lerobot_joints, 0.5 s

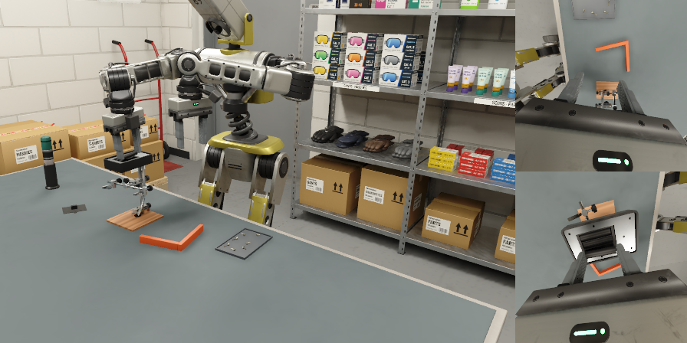R joints 83 15 -77 67 -96 100 -33, 517 -65 224, -9 1 -100, -99 9 9, 54. L joints 90 32 -80 90 -90 100 131, 480 131 275, 0 0 -100, 95 -30 0, 62. Torso joints 434. Base. Camera 1419 835 595, -83 -44 -33, -48 88 2
{"right_j1.pos": 83.1, "right_j2.pos": 14.6, "right_j3.pos": -77.1, "right_j4.pos": 67.4, "right_j5.pos": -96.2, "right_j6.pos": 100.1, "right_j7.pos": -32.8, "right_grip.pos": 49, "left_j1.pos": 90.0, "left_j2.pos": 31.6, "left_j3.pos": -79.7, "left_j4.pos": 89.7, "left_j5.pos": -89.9, "left_j6.pos": 100.2, "left_j7.pos": 130.8, "left_grip.pos": 56, "t1.pos": 434.4, "forward.pos": 0.0, "left.pos": 0.0, "turn_left.pos": 0.0}

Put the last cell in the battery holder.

{"right_j1.pos": 82.6, "right_j2.pos": 14.5, "right_j3.pos": -77.4, "right_j4.pos": 67.1, "right_j5.pos": -96.5, "right_j6.pos": 99.5, "right_j7.pos": -33.0, "right_grip.pos": 42, "left_j1.pos": 90.0, "left_j2.pos": 31.6, "left_j3.pos": -79.7, "left_j4.pos": 89.7, "left_j5.pos": -89.9, "left_j6.pos": 100.2, "left_j7.pos": 130.8, "left_grip.pos": 56, "t1.pos": 434.4, "forward.pos": 0.0, "left.pos": 0.0, "turn_left.pos": 0.0}
